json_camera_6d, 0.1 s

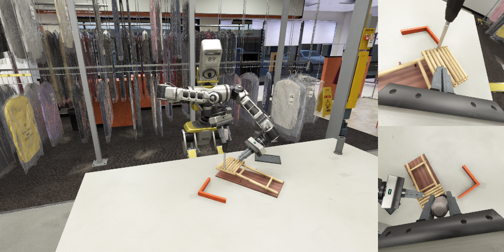R 181 65 1009, 27 96 2, -78 23 -58, 27. L 273 170 1100, -78 63 1, -31 -40 86, 2. Base. Camera 630, -2 -94 -34
{"right": {"position": [0.181, 0.065, 1.009], "rotation": [0.565, -0.139, -0.813, -0.781, 0.230, -0.581], "gripper": 0.027}, "left": {"position": [0.273, 0.170, 1.100], "rotation": [-0.548, -0.667, -0.505, -0.309, -0.400, 0.863], "gripper": 0.002}, "base": [0.000, 0.000, 0.000]}

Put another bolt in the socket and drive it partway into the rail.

{"right": {"position": [0.181, 0.069, 1.010], "rotation": [0.566, -0.135, -0.813, -0.780, 0.231, -0.582], "gripper": 0.000}, "left": {"position": [0.247, 0.183, 1.093], "rotation": [-0.487, -0.766, -0.418, -0.249, -0.337, 0.908], "gripper": 0.003}, "base": [0.000, 0.000, 0.000]}
